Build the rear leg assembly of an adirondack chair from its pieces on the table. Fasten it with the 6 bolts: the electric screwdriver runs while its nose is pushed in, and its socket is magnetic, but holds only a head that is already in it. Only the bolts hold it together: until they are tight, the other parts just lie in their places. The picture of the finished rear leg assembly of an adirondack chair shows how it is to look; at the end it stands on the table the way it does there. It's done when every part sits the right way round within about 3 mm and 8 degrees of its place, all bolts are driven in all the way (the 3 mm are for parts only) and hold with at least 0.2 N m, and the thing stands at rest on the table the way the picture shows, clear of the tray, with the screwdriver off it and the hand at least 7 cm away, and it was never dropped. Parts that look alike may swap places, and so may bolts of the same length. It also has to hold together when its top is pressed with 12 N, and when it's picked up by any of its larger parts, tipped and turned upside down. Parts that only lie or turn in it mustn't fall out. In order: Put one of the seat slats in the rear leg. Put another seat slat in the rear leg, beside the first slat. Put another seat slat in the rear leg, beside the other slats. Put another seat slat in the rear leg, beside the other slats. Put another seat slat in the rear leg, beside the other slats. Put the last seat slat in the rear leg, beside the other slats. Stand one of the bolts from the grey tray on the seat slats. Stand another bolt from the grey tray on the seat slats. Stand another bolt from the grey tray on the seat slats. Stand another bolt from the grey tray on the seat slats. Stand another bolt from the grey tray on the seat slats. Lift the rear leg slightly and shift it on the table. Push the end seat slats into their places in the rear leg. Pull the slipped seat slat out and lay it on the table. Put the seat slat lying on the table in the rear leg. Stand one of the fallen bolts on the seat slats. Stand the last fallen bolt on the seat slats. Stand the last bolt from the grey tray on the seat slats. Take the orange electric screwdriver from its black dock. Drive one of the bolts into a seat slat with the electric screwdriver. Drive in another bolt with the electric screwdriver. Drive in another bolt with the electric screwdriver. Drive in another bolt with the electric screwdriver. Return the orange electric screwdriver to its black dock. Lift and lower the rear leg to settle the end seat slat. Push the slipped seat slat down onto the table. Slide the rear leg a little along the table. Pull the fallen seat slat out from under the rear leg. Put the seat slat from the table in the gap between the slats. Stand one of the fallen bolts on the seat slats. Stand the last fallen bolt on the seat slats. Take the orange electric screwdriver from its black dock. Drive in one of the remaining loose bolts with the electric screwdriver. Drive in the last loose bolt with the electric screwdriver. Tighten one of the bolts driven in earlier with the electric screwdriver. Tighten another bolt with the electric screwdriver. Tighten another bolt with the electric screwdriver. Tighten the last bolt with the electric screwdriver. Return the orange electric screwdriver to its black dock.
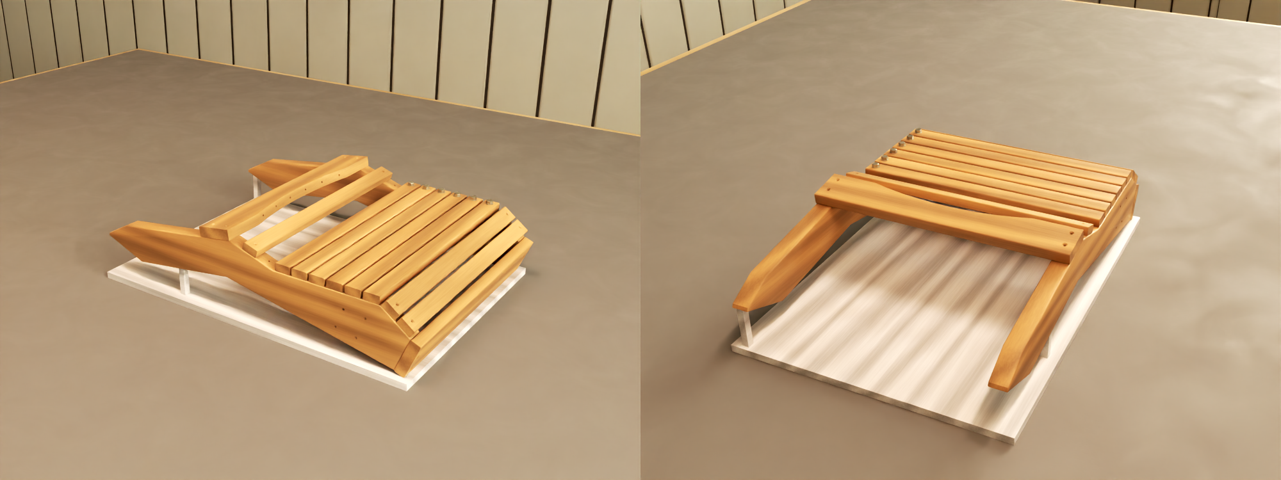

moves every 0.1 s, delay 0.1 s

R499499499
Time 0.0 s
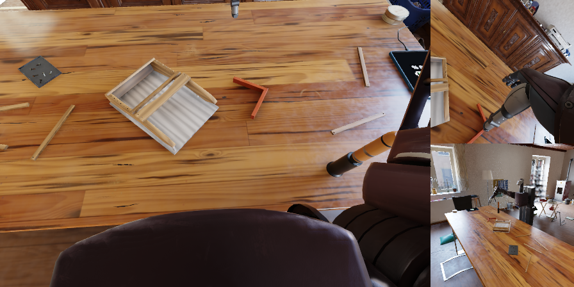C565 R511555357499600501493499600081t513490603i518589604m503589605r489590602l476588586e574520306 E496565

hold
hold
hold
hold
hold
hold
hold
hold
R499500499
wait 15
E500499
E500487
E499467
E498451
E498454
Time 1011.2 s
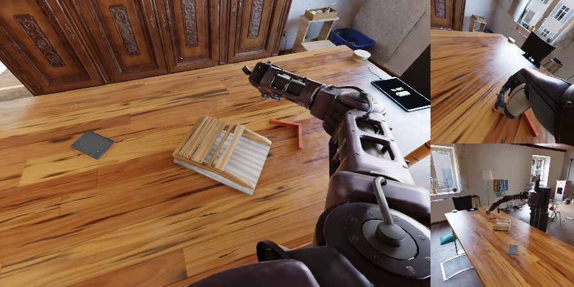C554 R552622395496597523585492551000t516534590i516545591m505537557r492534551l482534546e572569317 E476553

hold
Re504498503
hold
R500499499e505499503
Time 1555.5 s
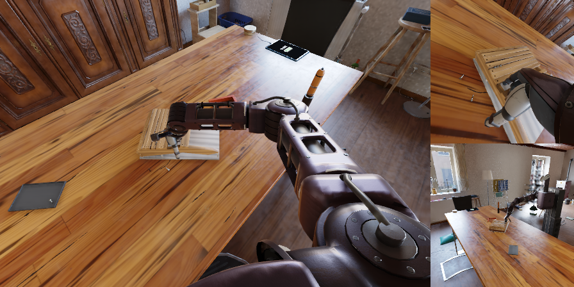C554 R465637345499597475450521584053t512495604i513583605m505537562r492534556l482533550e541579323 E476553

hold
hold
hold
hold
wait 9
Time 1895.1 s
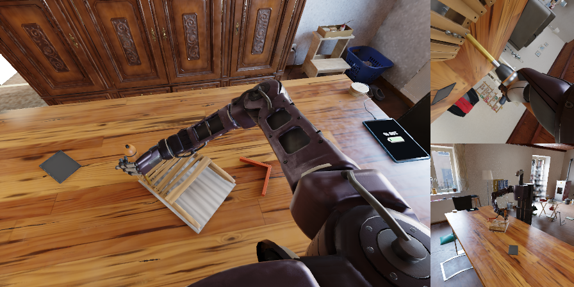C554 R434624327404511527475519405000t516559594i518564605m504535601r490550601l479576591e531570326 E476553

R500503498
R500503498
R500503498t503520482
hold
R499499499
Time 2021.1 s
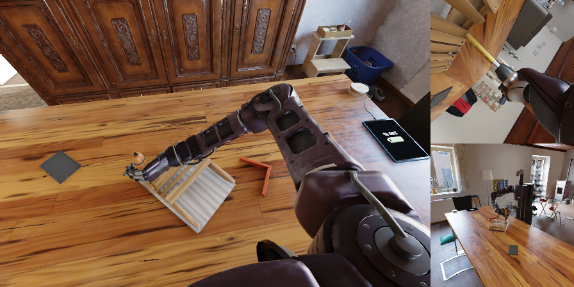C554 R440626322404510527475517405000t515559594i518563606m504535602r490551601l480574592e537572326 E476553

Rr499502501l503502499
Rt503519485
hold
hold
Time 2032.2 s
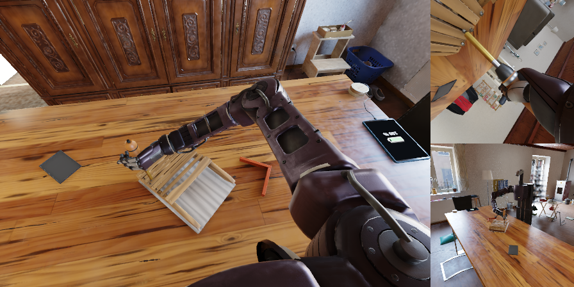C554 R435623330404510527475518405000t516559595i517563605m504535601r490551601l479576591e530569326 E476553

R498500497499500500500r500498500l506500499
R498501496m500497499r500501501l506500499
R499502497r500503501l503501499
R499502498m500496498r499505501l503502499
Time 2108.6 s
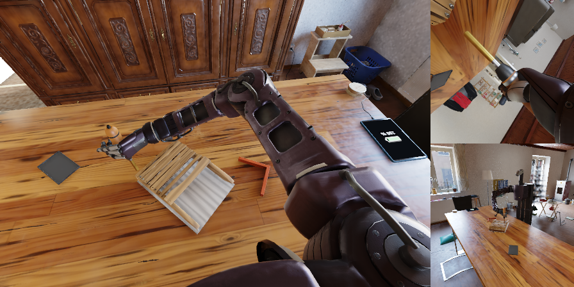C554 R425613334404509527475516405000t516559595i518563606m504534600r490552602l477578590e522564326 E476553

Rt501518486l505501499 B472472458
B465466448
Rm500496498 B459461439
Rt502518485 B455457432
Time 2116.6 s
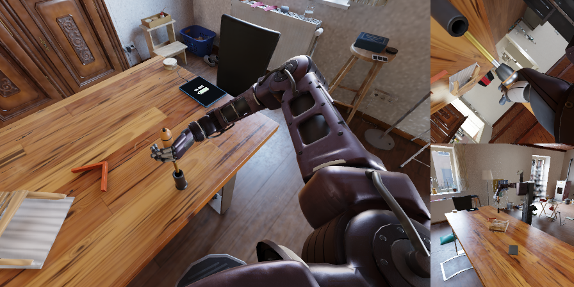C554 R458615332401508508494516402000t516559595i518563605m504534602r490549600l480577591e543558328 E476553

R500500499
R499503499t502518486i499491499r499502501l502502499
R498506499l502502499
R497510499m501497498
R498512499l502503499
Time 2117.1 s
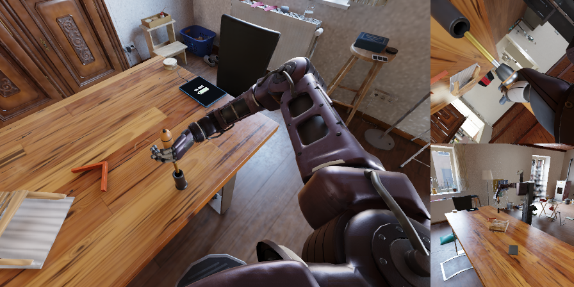C554 R458617332401508508494516402000t515559595i517563605m503536603r490552602l480578590e542559328 E476553

R499516499m500496497
R500519499m500493496l503503499
R500522499i500491499m499492495
R500522498t502520483m500492494l497498501
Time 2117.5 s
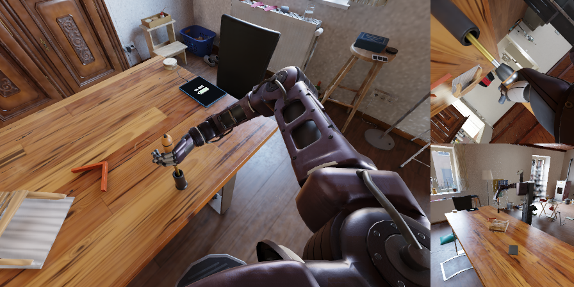C554 R457623332401508508494516402000t517559595i518563605m505536602r490552602l480580590e539564327 E476553

R499522498i500490498m500496497l497501500
R499520499m500498499l498497501
R499514499t502518486m500501503l505495501
R499508499m500499501
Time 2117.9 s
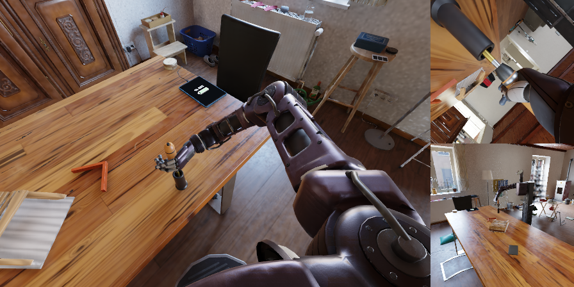C554 R457632332401508507494516401000t516559594i518563605m504534600r489552602l476580590e536571326 E476553

Rt502517486m500496498
R500500499t504519484i500491499m500493495r500501500l497495502
Rr500502500
Rt502517486m500497498l502499500
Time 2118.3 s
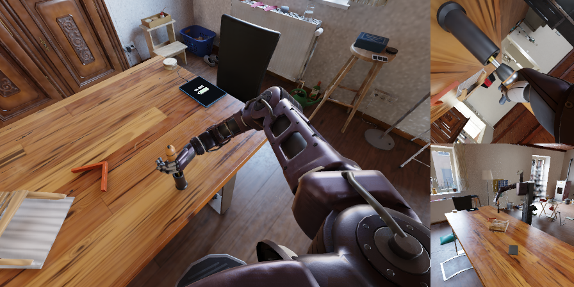C554 R457634332401508508494516402000t516559594i518563605m504535601r490551602l479575591e535573325 E476553

Ri499490499m500498500r500498499l506502499
Rr500496499
Rm500497499
R500501498t502517487m500495497r500498500l502502499
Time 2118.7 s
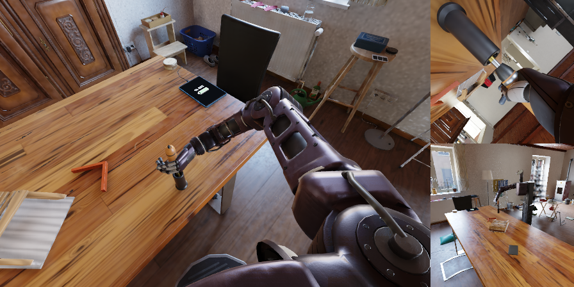C554 R457634332401508508494516402000t516559594i518563606m504535602r490551601l480574591e535573325 E476553

R500503498r500502501
R500505497m500498499r500504501
R499505498t502518486
R499505498m500499500r499501500
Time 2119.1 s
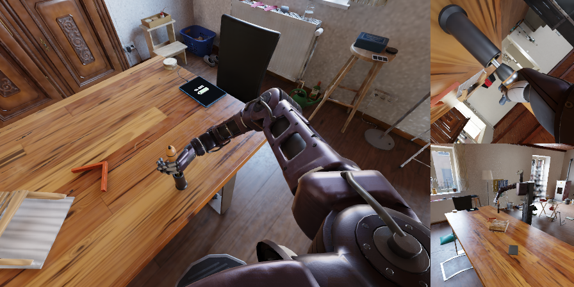C554 R458635332401508508494516402000t516559595i517563606m504534601r490551601l480575591e535574325 E476553

R499504499m501500500r500497499l502502499
R500504499r500496499
R500503499i500491499m501497499r500497499
R500503499m500494497r499500500
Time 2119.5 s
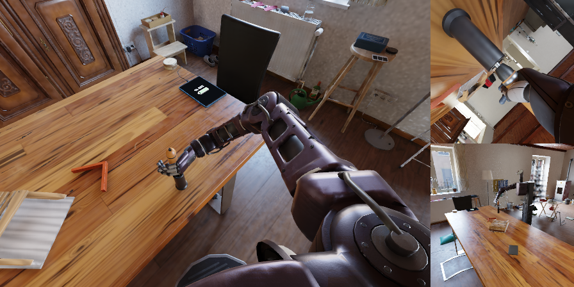C554 R457638332401508508494516402000t515559595i517563606m504537603r490550601l480575591e534576324 E476553

R500503498m500493496r499502501
R500503498m500492495
R500502499m500496498
R500502499m500500501
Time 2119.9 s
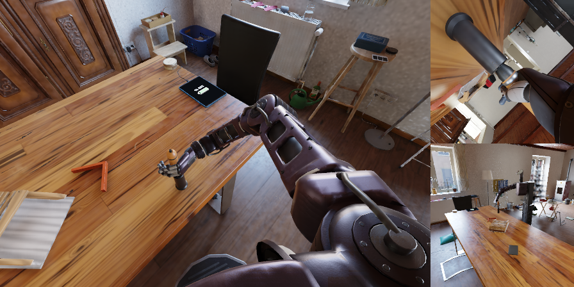C554 R458639331401508508494516402000t515559595i518563606m504534601r490551602l480575591e534578324 E476553

R500502499m500501501r500501500
R499503498m500498499l502502499
R499503499m500496498
R499503499r500498499l502502499
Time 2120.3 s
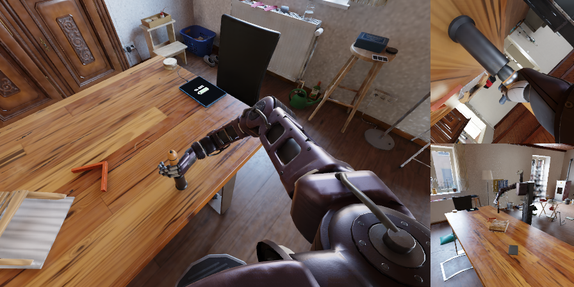C554 R458640331401508508494516402000t515559595i518563606m504536603r490552602l480576591e533579323 E476553

R500503499m501499500r500497499
R499504499l502502499
R499499499m501498499
Rm501495497r499500500
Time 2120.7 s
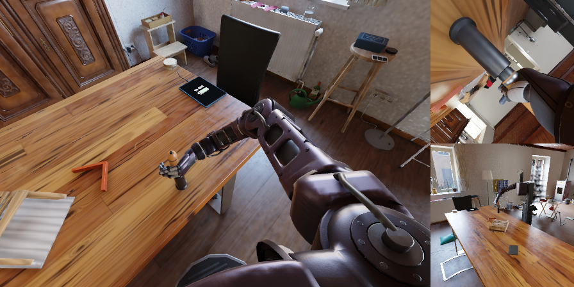C554 R457641332401508508494516402000t515559595i517563606m504537603r490550601l480576591e532580323 E476553

Rm500494496r500501500l502502499
Rm500495497
Rm501500500
R500499499500500500500t503518486m500497499r500498500
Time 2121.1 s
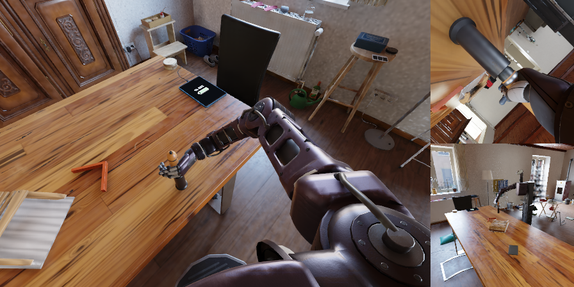C554 R457641331401509508494516401000t515559595i517563606m504535602r490551601l480577591e533579323 E476553

Rm500494496r500497499
Rm500494496
Rm500496498r499501500
Rm500500501
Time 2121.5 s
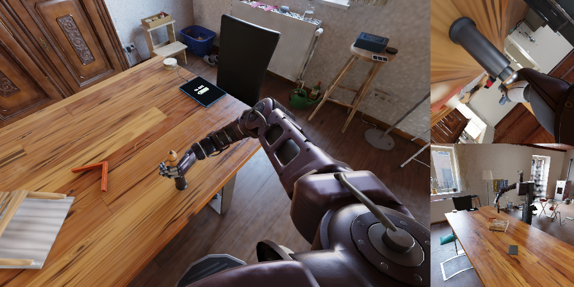C554 R458641331401508508493516401000t516559595i518563606m504534601r490549600l480577591e533579323 E476553

Rr499501501
Rm500498499r500499500
Rr500499500
Rr500501500
Rm501499500
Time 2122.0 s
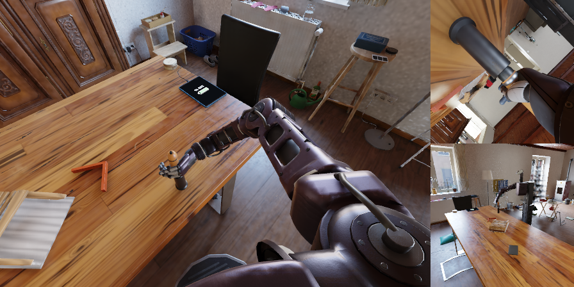C554 R458641331401508508493516401000t516559595i518563606m503536602r490550601l480577591e533579323 E476553

hold
Rr500499500
Rm500494497r500498500
Rm500493496
Rm500493495r500501500
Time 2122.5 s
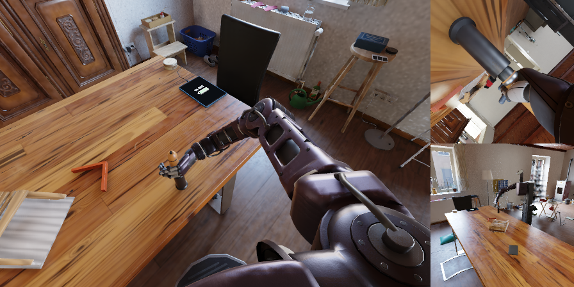C554 R458641331401508508493516401000t516559595i518563606m504536603r490550601l480577591e533579323 E476553

Rm500495497r499503501
Rm500498499
Rm500499500r500499500
Rr500499499
hold
hold
Rr500498500
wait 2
Rr499502501
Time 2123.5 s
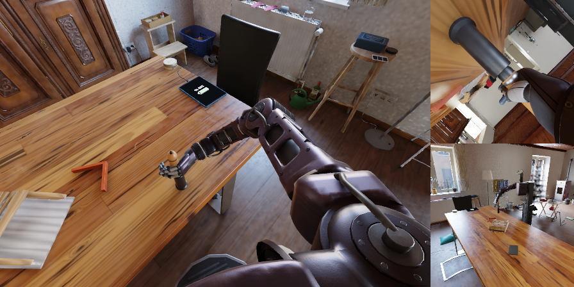C554 R458641331401508508493516401000t516559595i518563606m504536602r490550601l480577591e533579323 E476553

R499500499500500500500t502514490i500493499l501501500
Rt500505497i500498500m500499500r500501500
Rt500499500i500501500m500501500l500501500
Rt500497500i500503500m500503500r501501499l501503499
Rt500496500i500505500m500505500r500504500l501504498
Rt498469506i500516499m499528503r500514501l500508496
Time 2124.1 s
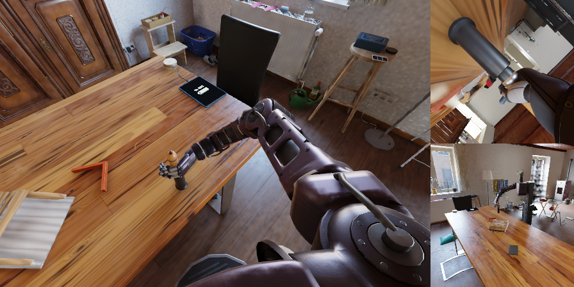C554 R458641331401508508493516401000t516555596i518565606m504537602r490551601l479578590e533580323 E476553

Rt498450507i500528496m499542500r499522502l499506497
Rt498438505i500527495m500541501r499533501l498505498
Rt498461502i500518495m501523500r499524500l497507497
Ri500501500m501511501r500512499
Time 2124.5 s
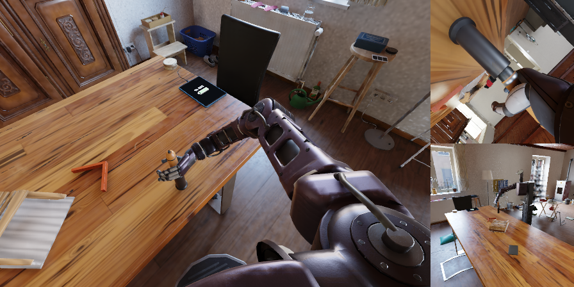C554 R457641332401508508493516401058t514512605i518591603m503575604r490573603l479582589e533579323 E476553

Ri500494503r500502499
Ri500493503m500502500
hold
Ri500498501
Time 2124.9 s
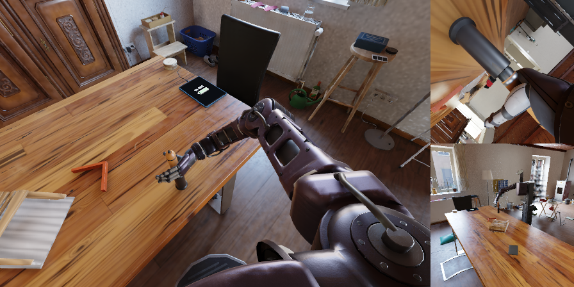C554 R457641331401508508493516401081t513493604i518591603m504585605r490586602l477587586e533579323 E476553

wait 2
Rl500499500
Ri500499500l500498501
hold
R500500499
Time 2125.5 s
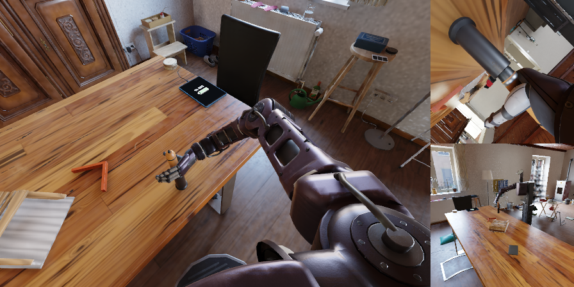C554 R457641331401508508493516401081t513493604i518589604m504586605r490586602l477585587e533579323 E476553

R502500499
R506500498
R511499497i500501500
R515499496
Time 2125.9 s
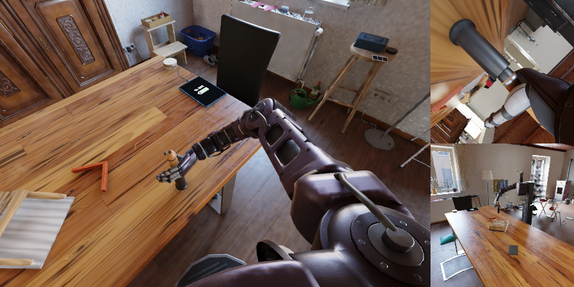C554 R459641331401508508493516401081t513493604i518588604m504586605r490586602l477583588e534579323 E476553

R519499496i500498501
R523500495i500496501
R527500495
R530499494
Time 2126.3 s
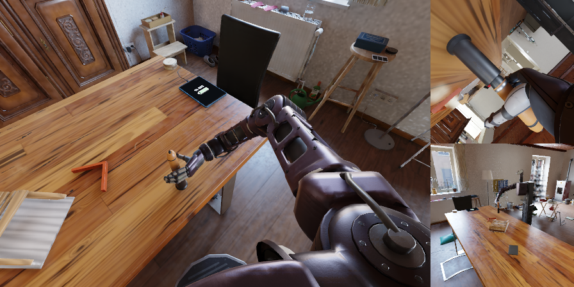C554 R466641330401508508493516401081t513493604i517587605m504586605r490586602l477584588e539578324 E476553

R532499494
R532499494
R531499494e526498496
R526499494
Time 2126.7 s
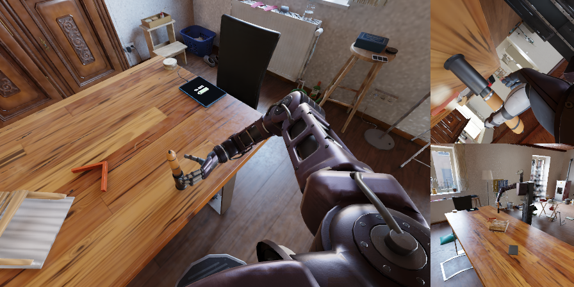C554 R478641328401508508493516401080t513493604i518586605m504586605r490586602l477584588e548575324 E476553

R519500495
R510500497
R504500498
hold
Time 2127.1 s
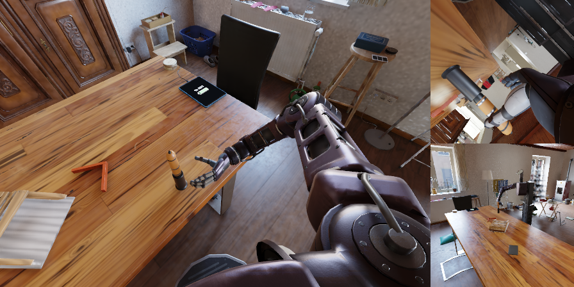C554 R486641327401508508493516401080t513493604i518586605m504586605r490586602l477584588e555575323 E476553

hold
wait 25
R499498499
R499496499
R500487500
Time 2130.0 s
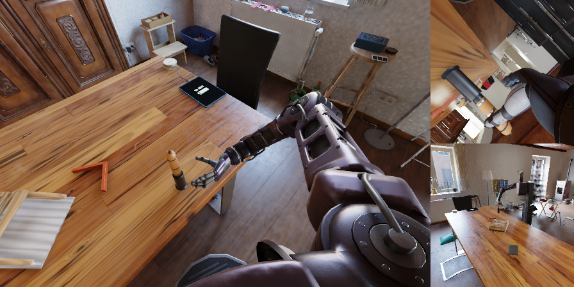C554 R486641327401508508493516401080t513493604i518586605m504586605r490586602l477584588e555575322 E476553

R500476500
R500466500e517476501
R500461499
R500458498
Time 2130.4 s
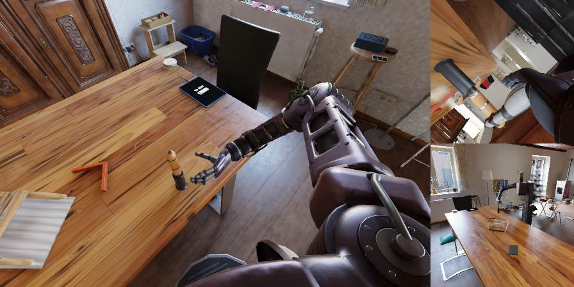C554 R487634327401508508493516401080t513493604i518586605m504586605r490586602l477584588e559568323 E476553

R499459498
R499462499
R499467499
R500477499
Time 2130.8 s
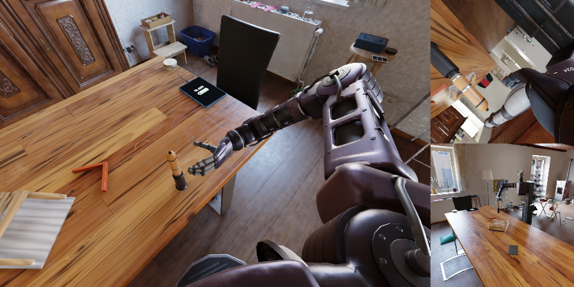C554 R486618327401508508493516402080t513493604i518586605m504586605r490586602l477584588e566557322 E476553

R499487499
R499494499
R499498499
hold
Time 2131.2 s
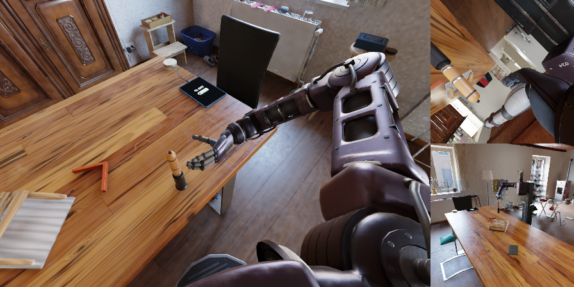C554 R487612327401508508493516401080t513493604i518586605m504586605r490586602l477584588e568553322 E476553

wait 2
R499499499
R499495499
R500488499e500489500
R500480499e500481500
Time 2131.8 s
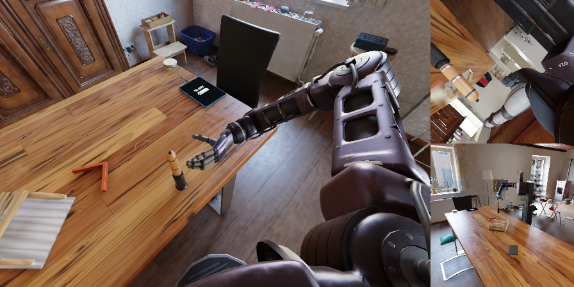C554 R487611327401508508493516401080t513493604i518586605m504586605r490586602l477584588e568553322 E476553

R499473499e499473500
R499469498e499470500
R499465499e500466500
R500464499e500465500
